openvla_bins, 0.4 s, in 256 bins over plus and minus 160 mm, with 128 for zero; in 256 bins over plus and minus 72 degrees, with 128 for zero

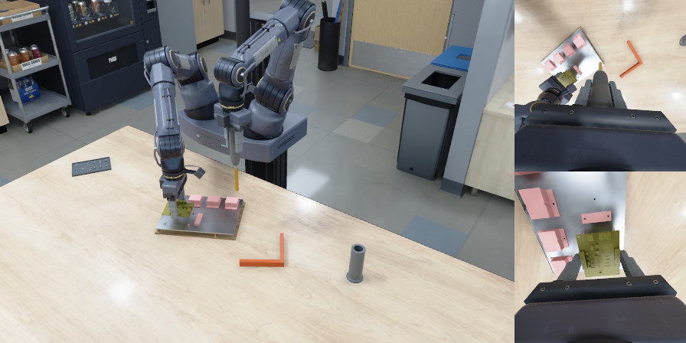R -256 115 1543, 1 84 55, -14 54 -83, 71. L -66 -75 1378, 2 84 54, 68 39 -62, 31. Base. Camera 1007, -2 -84 -54

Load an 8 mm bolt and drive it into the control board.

128 138 136 127 129 127 142 128 128 128 128 128 128 0 128 128 128
